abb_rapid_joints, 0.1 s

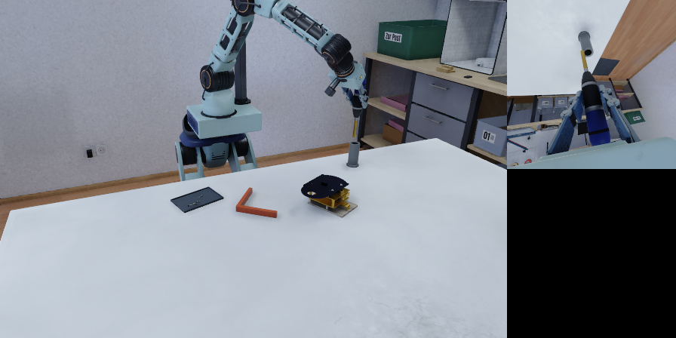R joints -16 31 13 86 39 71 -108, 419 401 268, -35 60 -72, -87 -50 1, 34. Torso joints 292. Base. Camera 1581 -430 663, -85 32 -43, 35 93 -1
MoveAbsJ [-16.4,31.3,13.1,86.4,39.5,70.6,-108.2], vmax, fine, tool0;
g_MoveTo 34.3;
Set_torso [292.4];
Set_base [0.0,0.0,0.0];

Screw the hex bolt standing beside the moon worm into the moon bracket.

MoveAbsJ [-14.9,29.8,9.1,85.1,40.8,72.2,-106.4], vmax, fine, tool0;
g_MoveTo 20.5;
Set_base [-0.1,0.1,0.0];
